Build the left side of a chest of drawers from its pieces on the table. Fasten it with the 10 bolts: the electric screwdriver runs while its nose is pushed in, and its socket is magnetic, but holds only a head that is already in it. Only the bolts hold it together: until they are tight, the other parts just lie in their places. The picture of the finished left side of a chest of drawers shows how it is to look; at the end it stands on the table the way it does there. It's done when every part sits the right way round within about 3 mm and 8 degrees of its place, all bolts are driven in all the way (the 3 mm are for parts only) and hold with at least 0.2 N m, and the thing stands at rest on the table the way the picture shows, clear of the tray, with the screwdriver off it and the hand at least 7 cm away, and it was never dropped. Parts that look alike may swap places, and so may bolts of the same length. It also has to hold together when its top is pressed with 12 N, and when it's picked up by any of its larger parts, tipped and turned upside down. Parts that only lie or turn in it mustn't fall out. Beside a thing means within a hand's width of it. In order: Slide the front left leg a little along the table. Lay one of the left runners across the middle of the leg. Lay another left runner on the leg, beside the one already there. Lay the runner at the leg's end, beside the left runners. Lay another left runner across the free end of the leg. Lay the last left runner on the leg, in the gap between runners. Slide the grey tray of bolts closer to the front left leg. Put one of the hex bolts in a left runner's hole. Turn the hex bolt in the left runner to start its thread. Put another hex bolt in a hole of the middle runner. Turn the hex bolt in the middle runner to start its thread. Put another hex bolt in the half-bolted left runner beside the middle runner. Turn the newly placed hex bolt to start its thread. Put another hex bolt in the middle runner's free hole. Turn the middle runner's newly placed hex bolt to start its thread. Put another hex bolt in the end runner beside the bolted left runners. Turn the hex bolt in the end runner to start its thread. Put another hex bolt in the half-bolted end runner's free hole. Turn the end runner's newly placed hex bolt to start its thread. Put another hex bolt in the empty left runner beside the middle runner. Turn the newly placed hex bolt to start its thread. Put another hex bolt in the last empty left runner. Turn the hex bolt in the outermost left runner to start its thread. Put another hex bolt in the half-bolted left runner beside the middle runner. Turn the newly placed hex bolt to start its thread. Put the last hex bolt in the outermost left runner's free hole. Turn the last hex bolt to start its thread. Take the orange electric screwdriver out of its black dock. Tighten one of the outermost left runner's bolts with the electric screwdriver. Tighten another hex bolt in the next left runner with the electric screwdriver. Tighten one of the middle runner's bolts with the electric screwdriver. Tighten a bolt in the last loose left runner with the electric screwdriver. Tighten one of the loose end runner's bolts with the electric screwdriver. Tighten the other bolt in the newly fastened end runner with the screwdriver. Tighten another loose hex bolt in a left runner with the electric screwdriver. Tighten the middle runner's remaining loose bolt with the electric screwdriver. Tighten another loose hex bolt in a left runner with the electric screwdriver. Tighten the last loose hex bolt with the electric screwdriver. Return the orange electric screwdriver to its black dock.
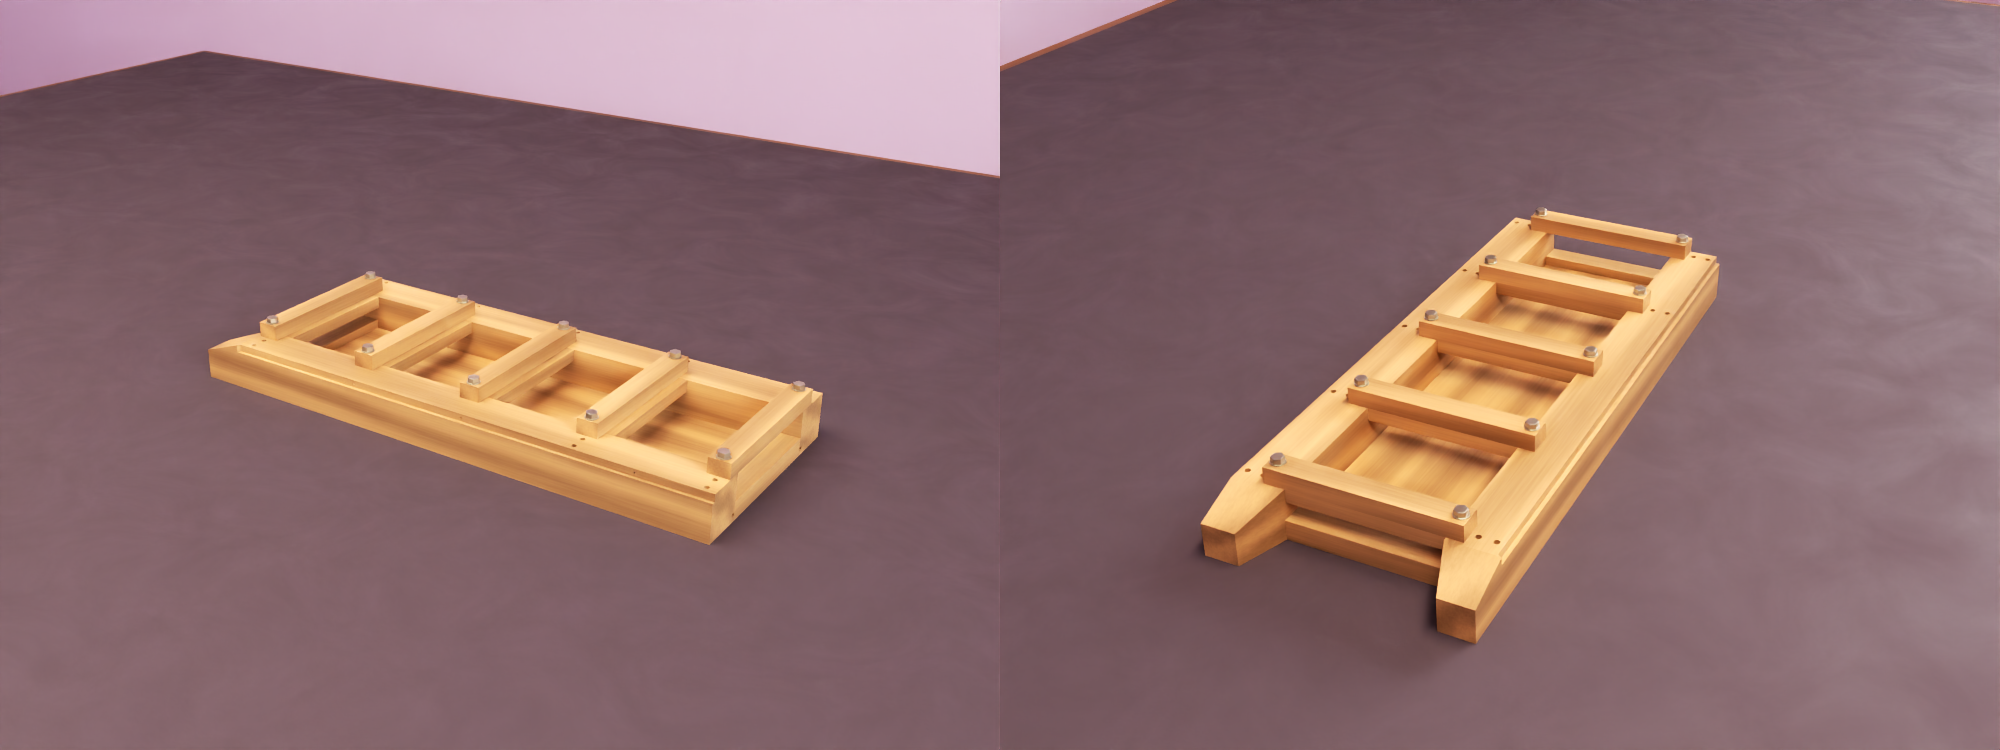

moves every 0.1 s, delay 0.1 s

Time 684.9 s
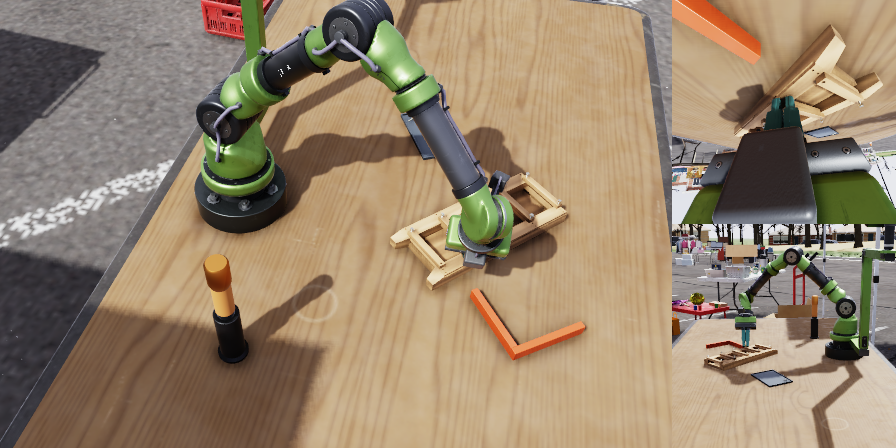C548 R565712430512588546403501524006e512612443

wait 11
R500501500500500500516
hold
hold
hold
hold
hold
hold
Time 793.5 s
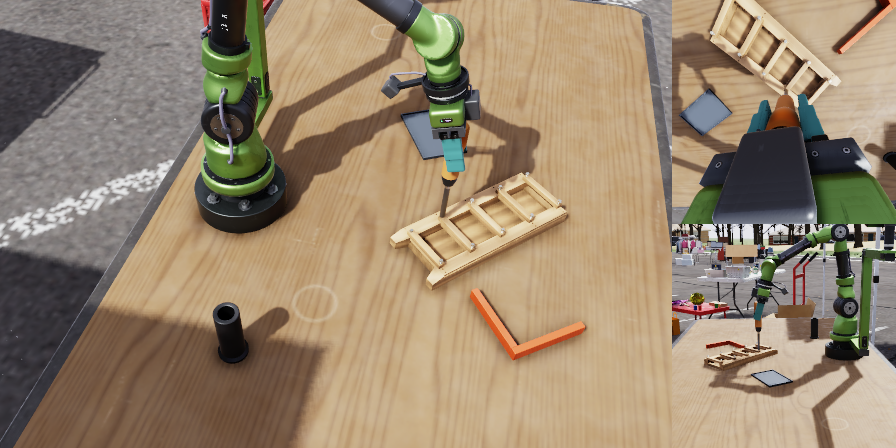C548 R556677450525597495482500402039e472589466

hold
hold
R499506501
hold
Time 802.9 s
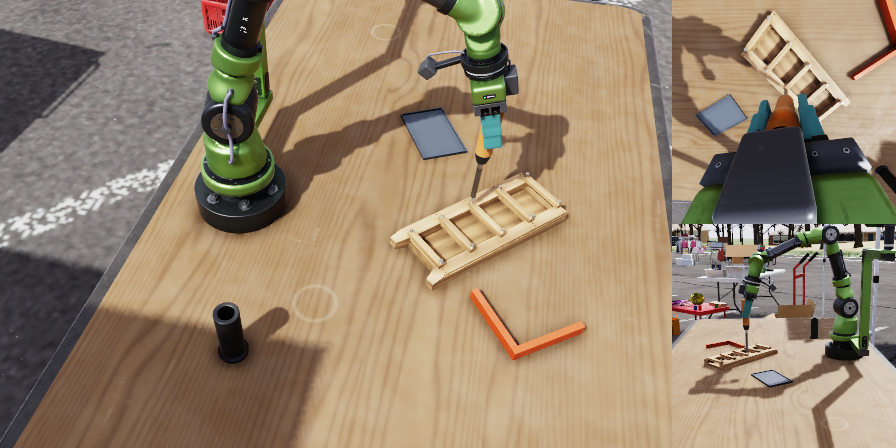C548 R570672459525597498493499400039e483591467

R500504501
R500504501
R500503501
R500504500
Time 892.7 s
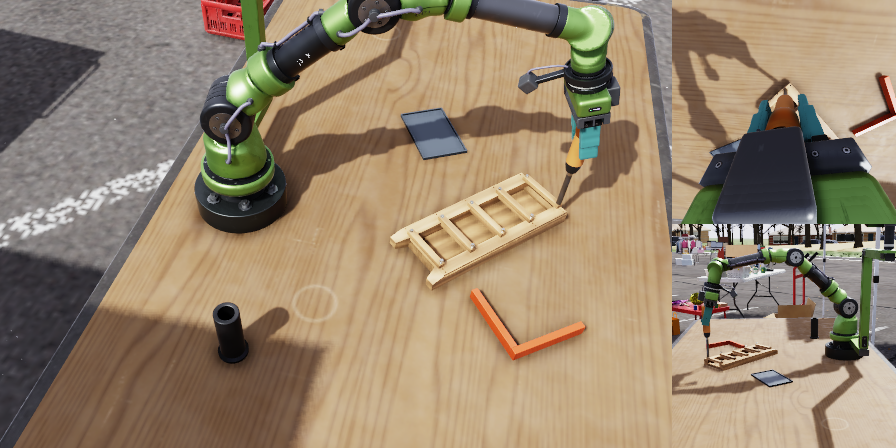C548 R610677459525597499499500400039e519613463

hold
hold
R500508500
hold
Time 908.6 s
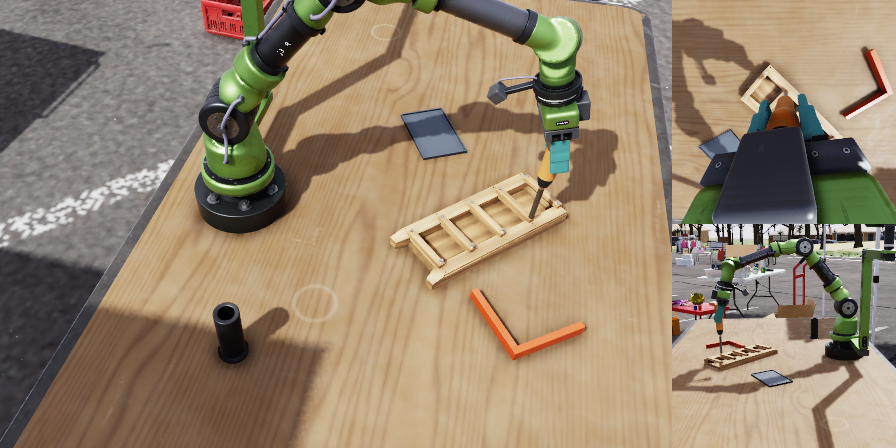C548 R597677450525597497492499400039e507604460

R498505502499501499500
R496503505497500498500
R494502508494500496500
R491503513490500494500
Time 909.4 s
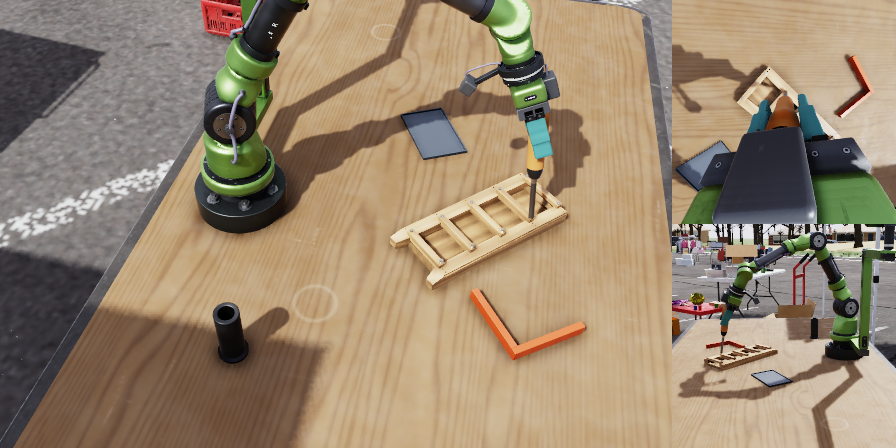C548 R591678460542586470489472405039e496596473

R489508516489500494500
R492504511493500497500
R494499506498500499500
R494492497504501502500
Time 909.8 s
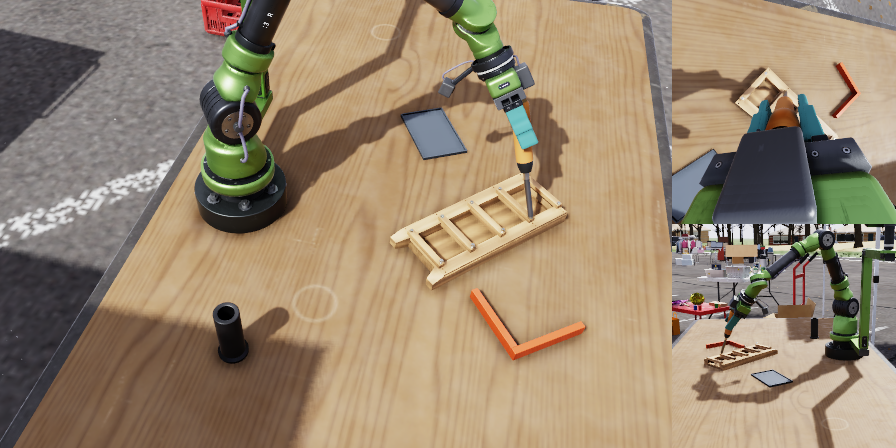C548 R587679465547578460487461409039e493596479

R495485486508502504500
R494483472514503507500
R492485461519504510500
R492490458521504510500
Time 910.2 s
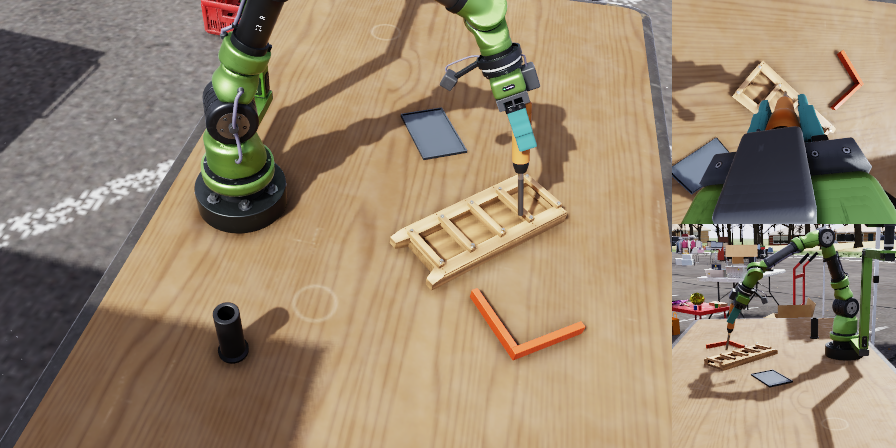C548 R584673454537590475485479403039e490594470

R492495461519504510500
R494500472513503508500
R497501484508501504500
R499501493
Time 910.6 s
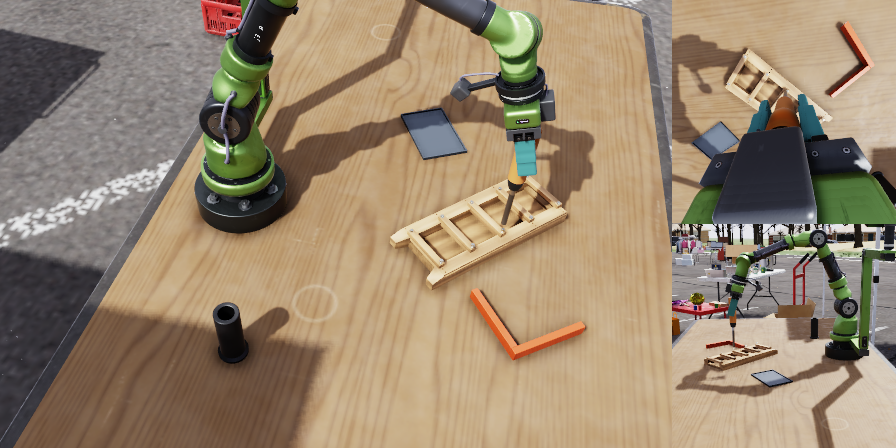C548 R582672441526596495482499402039e494595462

hold
hold
hold
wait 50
R501502499
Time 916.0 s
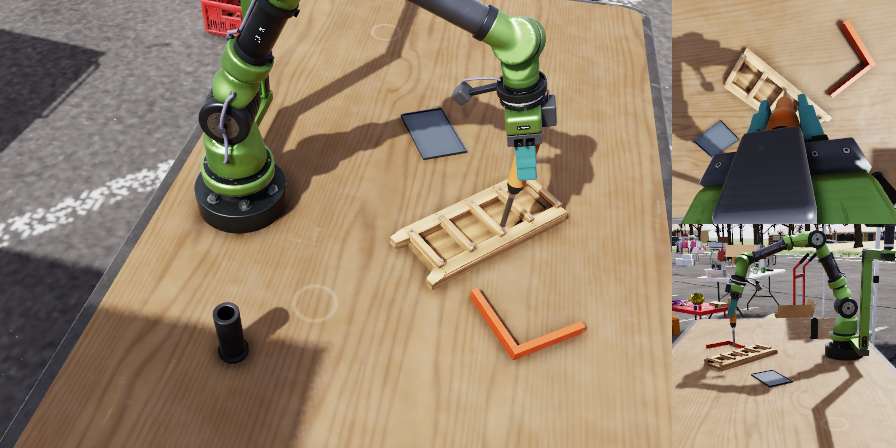C548 R582673441526596495482499402039e494595462

R502505498
R501506498
R500506499
R500506500
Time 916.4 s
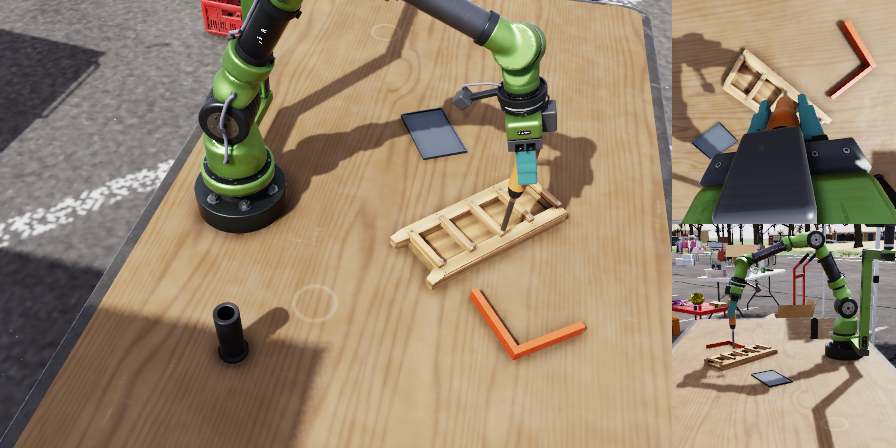C548 R582674440526596495482500402039e495596461

R500508500
hold
hold
R500505500
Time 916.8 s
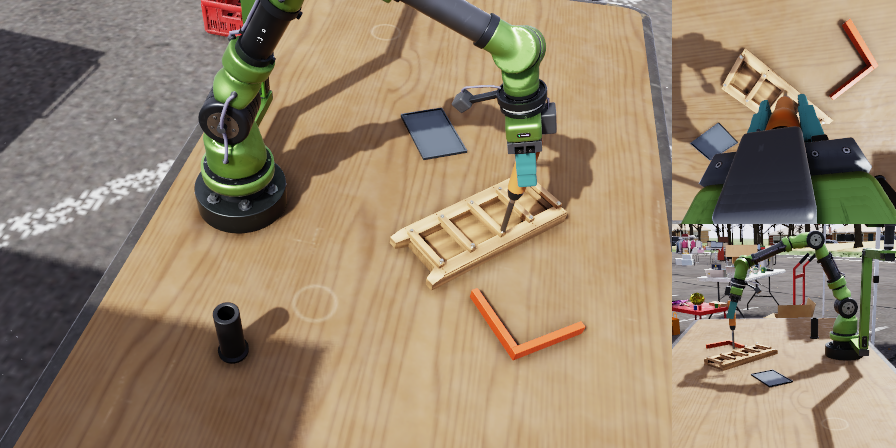C548 R582675440526596495482500402039e495596461

R500506500
hold
R499506500
R499506500
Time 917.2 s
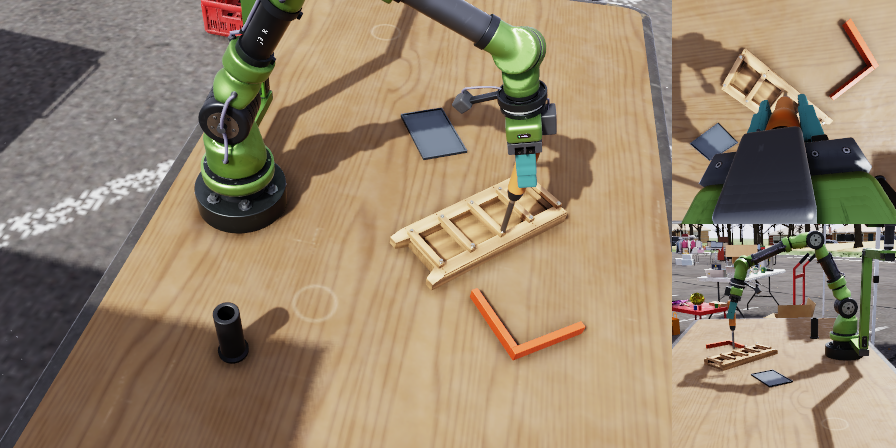C548 R582676440526596495483500402039e495596461

hold
R500507500
hold
hold
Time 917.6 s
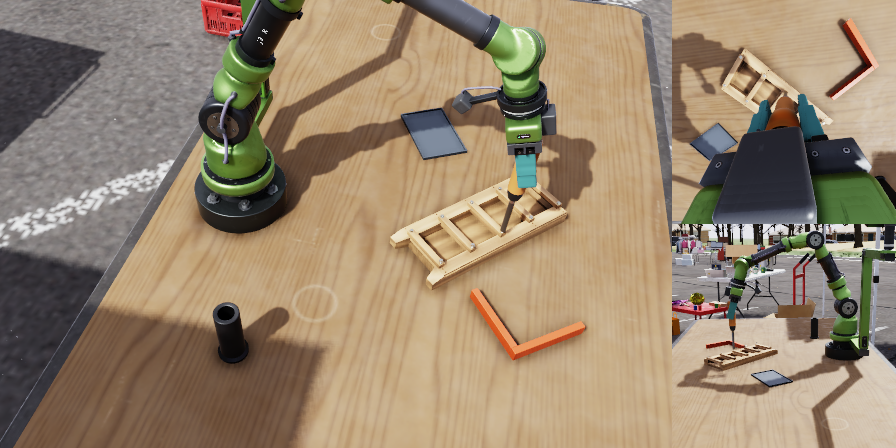C548 R582676440526596495482499402039e496596461

R499507500
hold
hold
hold
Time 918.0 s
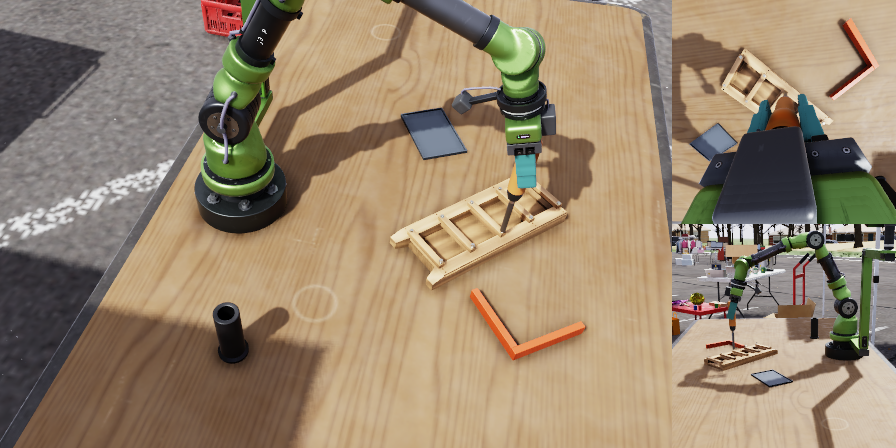C548 R582676440526596495482500402039e495596461

hold
hold
R499507500
hold
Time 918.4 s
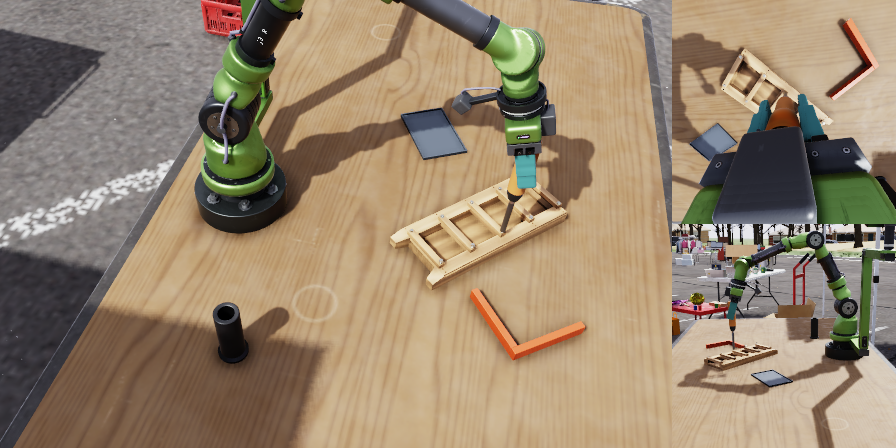C548 R582676440526596495483500402039e495596461

hold
hold
R500507500
hold
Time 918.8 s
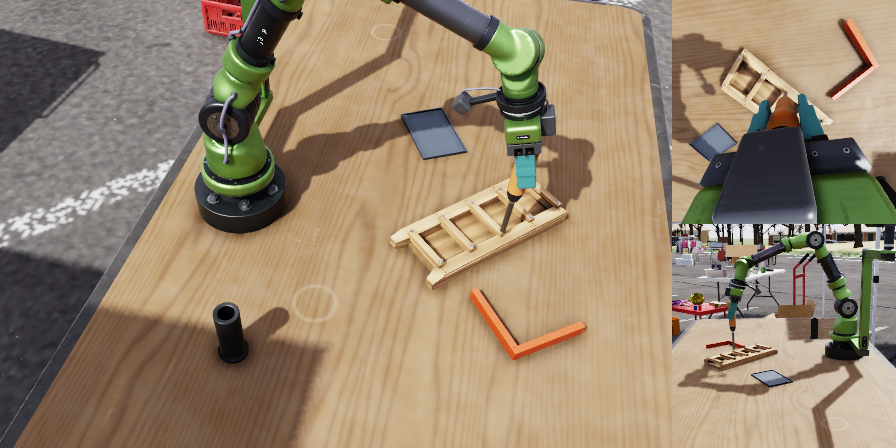C548 R582676440526596495483500402039e495596461

hold
R499507500
hold
hold
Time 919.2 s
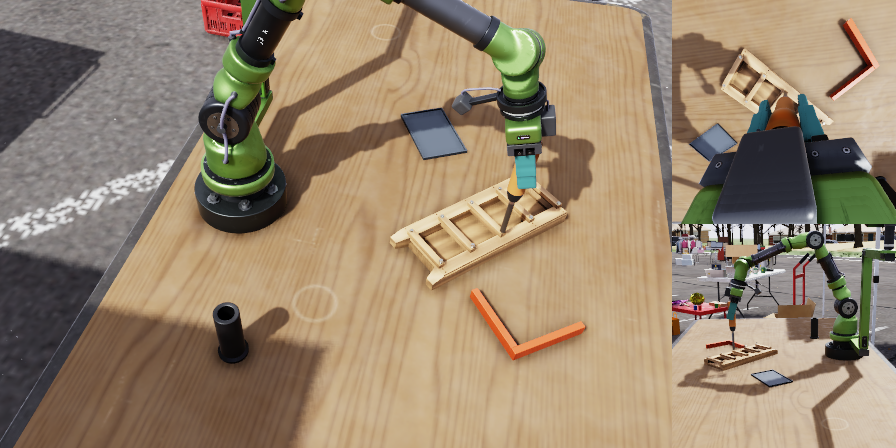C548 R582677440526596495483500402039e496596461

hold
hold
hold
hold
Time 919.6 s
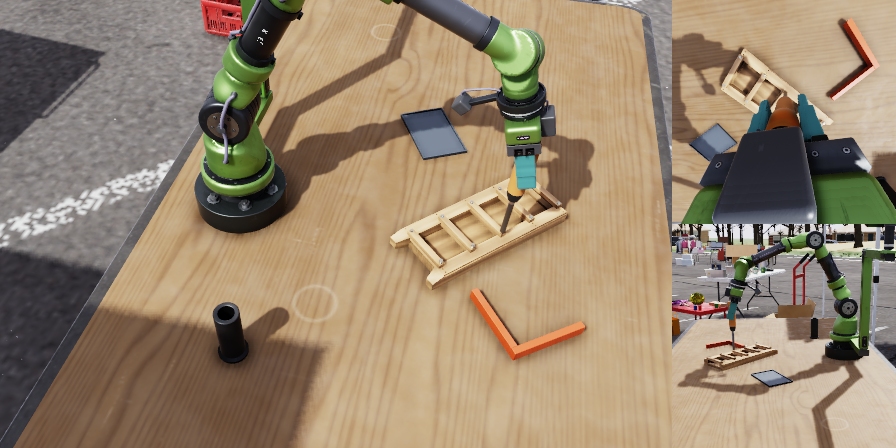C548 R582677440526596495483500402039e496596461

R499507500
hold
R499507500500501501500
hold
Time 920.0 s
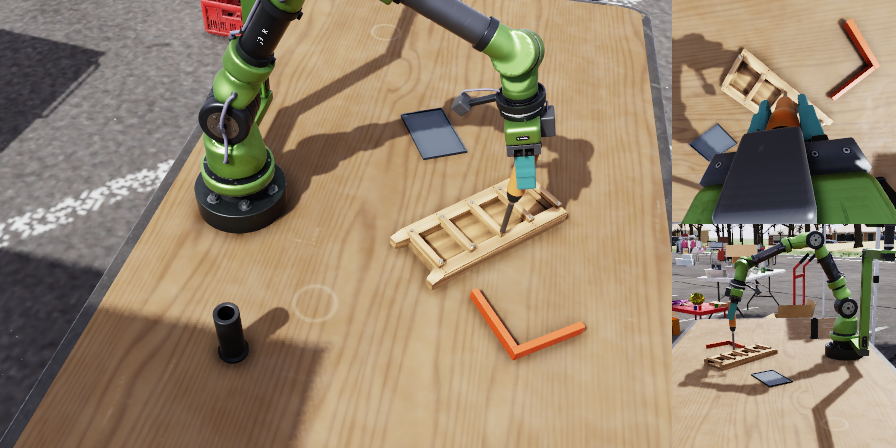C548 R582677440526596495482500402039e496596461

hold
hold
hold
hold
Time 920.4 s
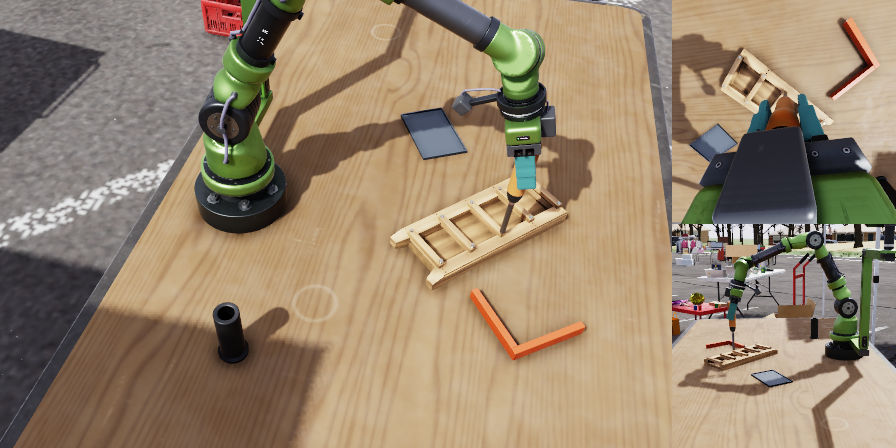C548 R582677440526596495482500402039e496596461

hold
R499507500
hold
hold
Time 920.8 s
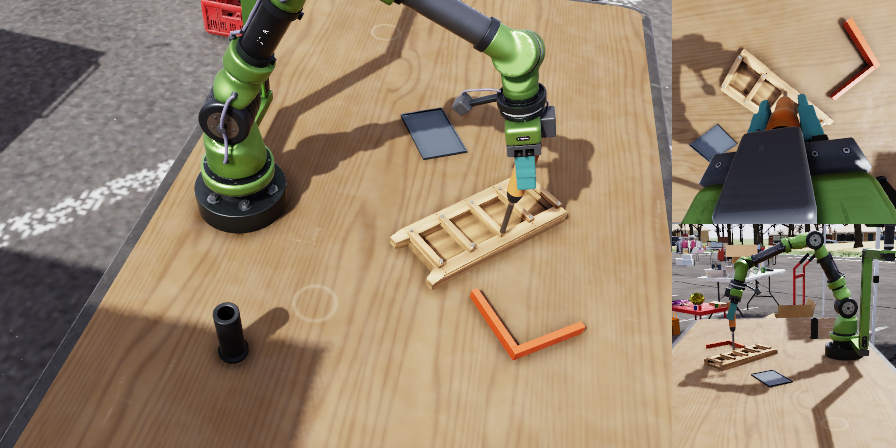C548 R582677440526596495482500402039e496597461

hold
hold
hold
R499507500
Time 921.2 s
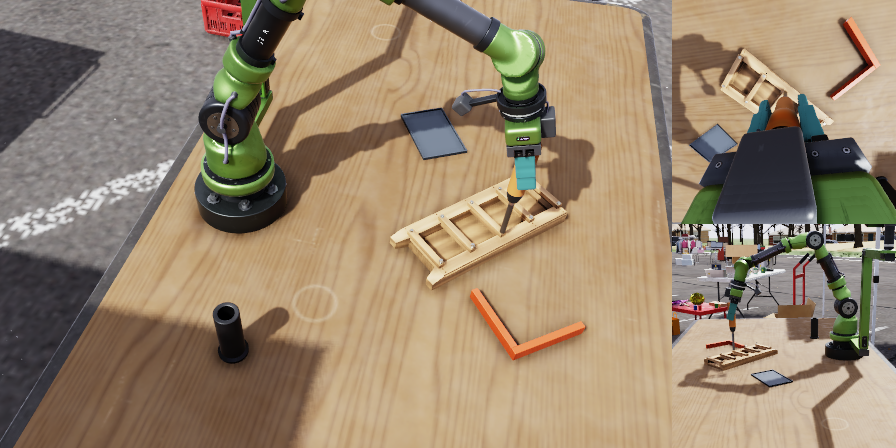C548 R582677440526596495482500402039e496597461

hold
hold
hold
hold
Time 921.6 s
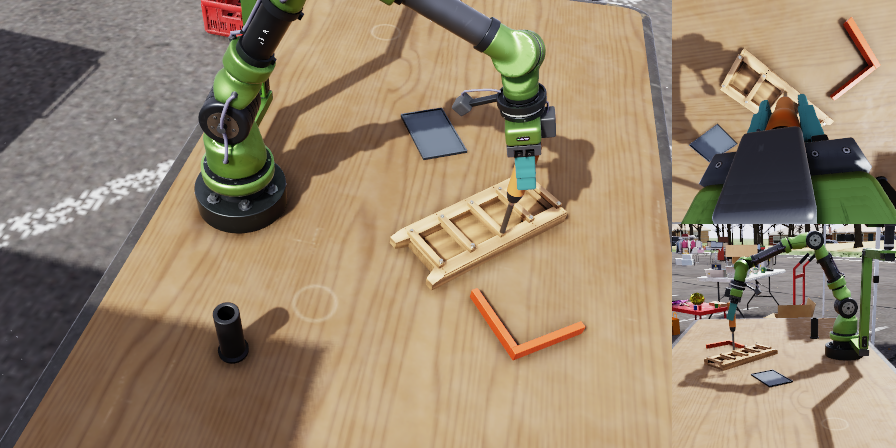C548 R582677440526596495482500402039e496597461

hold
R499506500
hold
hold
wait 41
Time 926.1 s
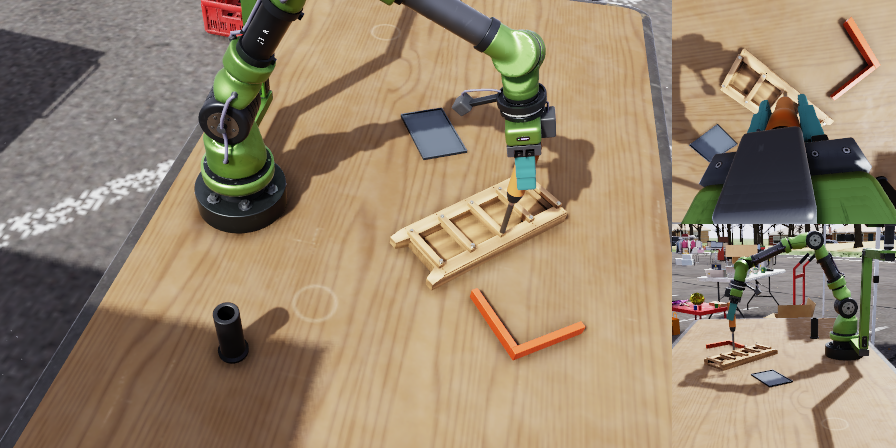C548 R582677440526596495482500402039e496597461

hold
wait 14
R498506500500500500500
R498505500
R496504498502500498500
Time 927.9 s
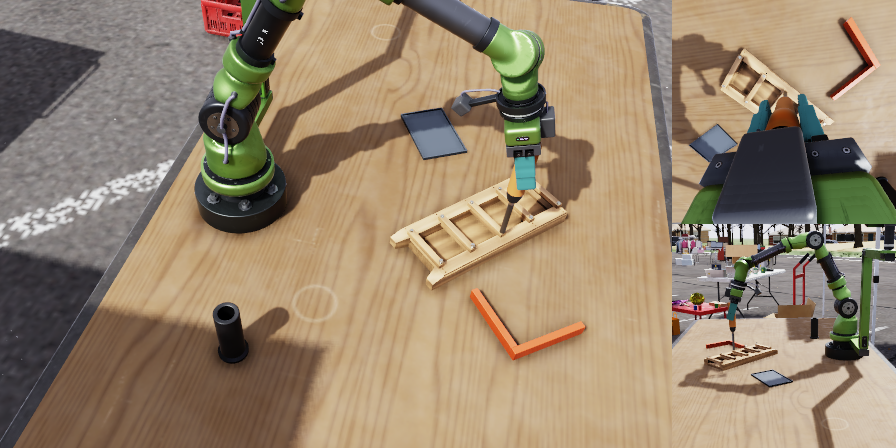C548 R582677440527596495482500402039e495596461

R492502496504500495500
R488503494506500492500
R484504492507500489500
R481505490509500487500
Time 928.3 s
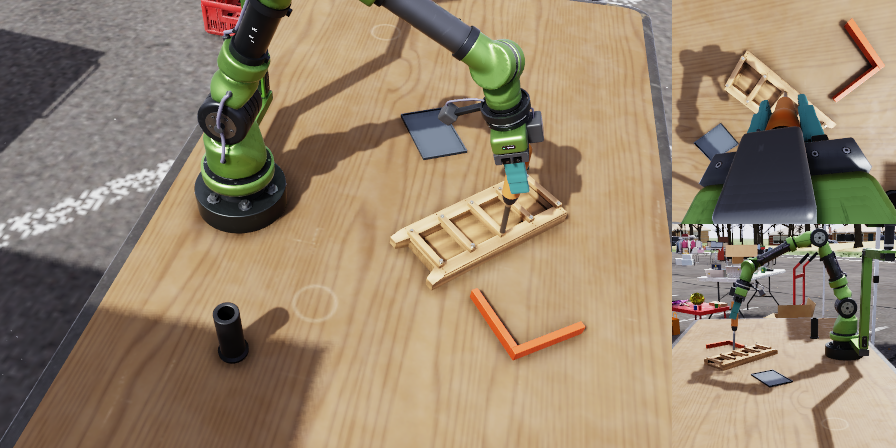C548 R578677437540592503483510402039e487593459

R479507489510500487500
R480509489509500488500
R481509490508500489500
R485507492506500492500
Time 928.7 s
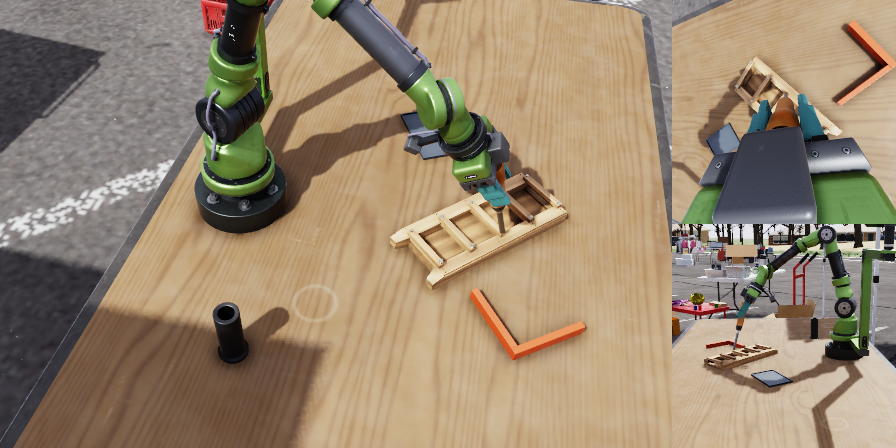C548 R570678432560579515487528405039e478591456

R489503495503500496500
R493496498
R496488500497500505500
R499484501494502511500
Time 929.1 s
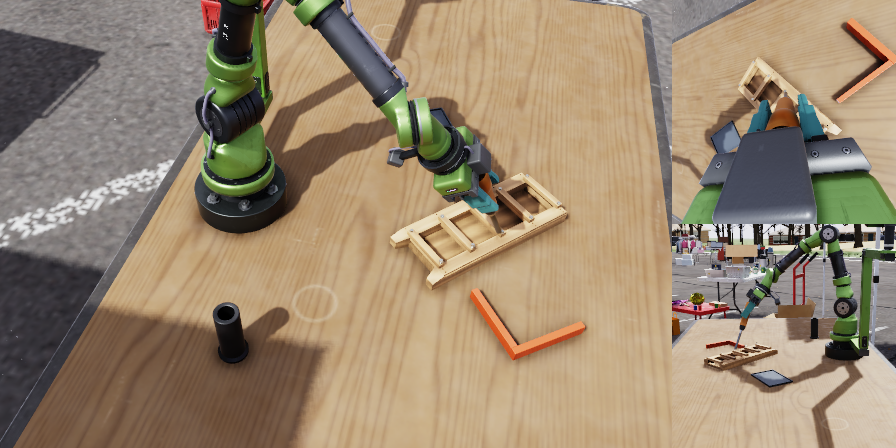C548 R566677431560578515487529405039e476590457

R500484502490503517500
R501488501488504520500
R502493499488504519500
R502497499490504516500
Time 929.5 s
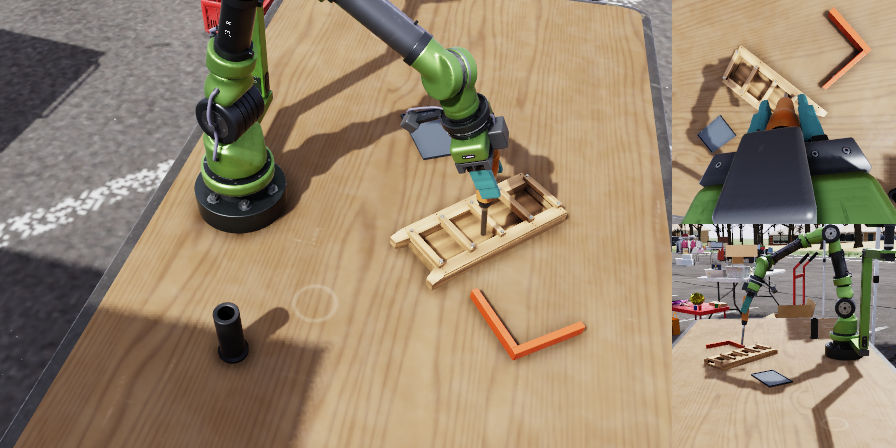C548 R567672432536593499477508403039e479591460

R501500500493503511500
R500501500496501505500
hold
hold
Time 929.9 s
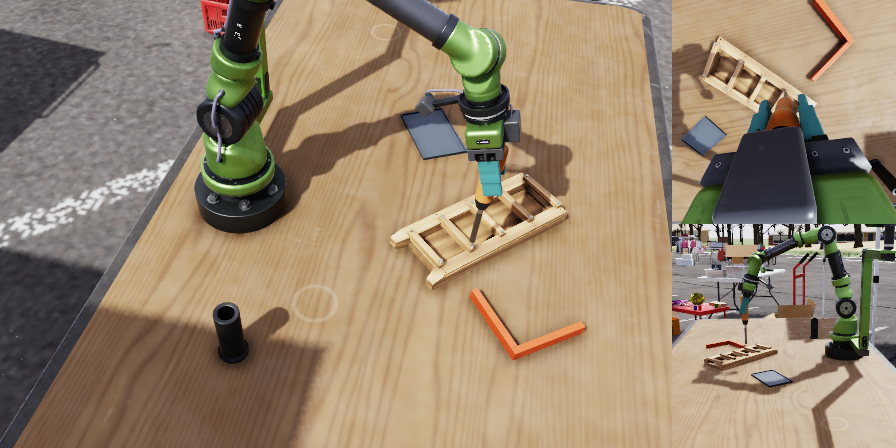C548 R567672431527596492474499403039e482591460

hold
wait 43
R501502500500500501500
R502505499
R502506499
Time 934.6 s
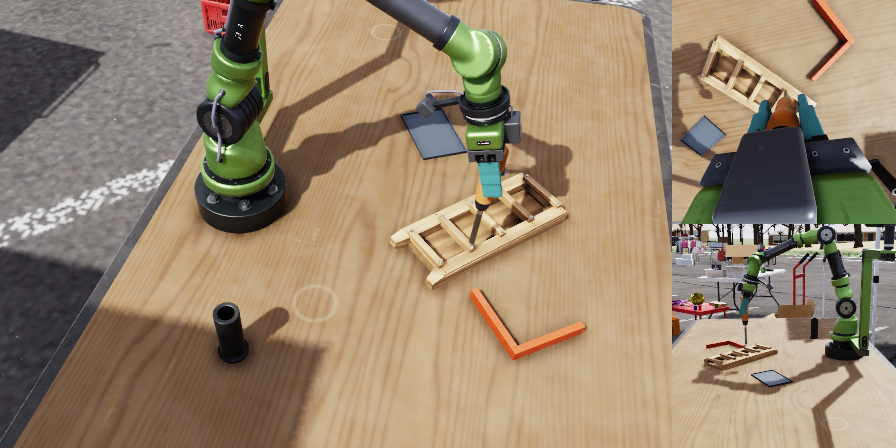C548 R567674431526596492475499403039e483592459

R501506500
R500507500
R499507500
R499506500
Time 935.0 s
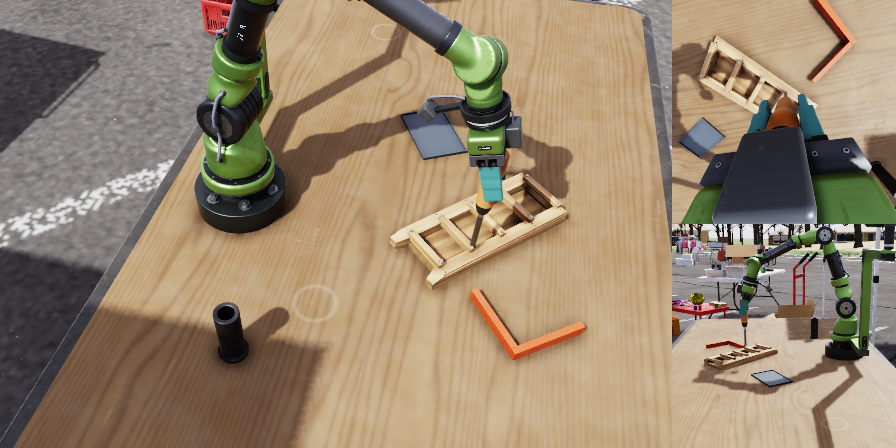C548 R568675431526596492475499403039e484592459

hold
hold
R499505500
R499506500
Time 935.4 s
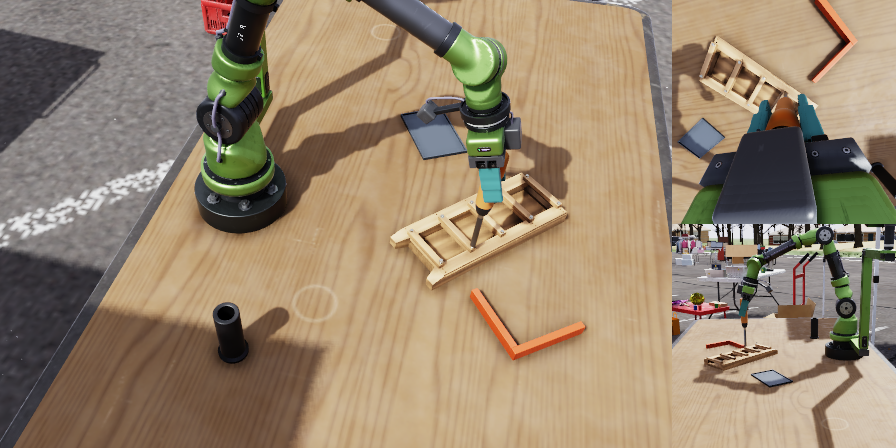C548 R568676431526596492475499403039e484592459

hold
hold
R499506500
hold
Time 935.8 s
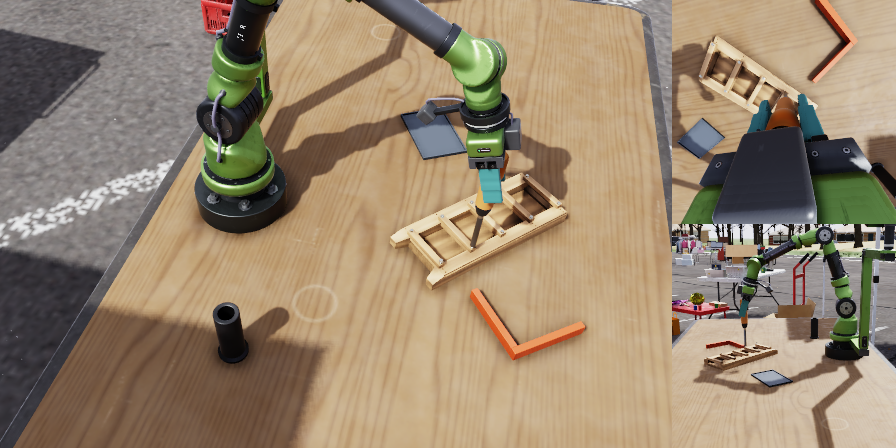C548 R568676431526596492475499403039e484592459

hold
hold
hold
R499506500
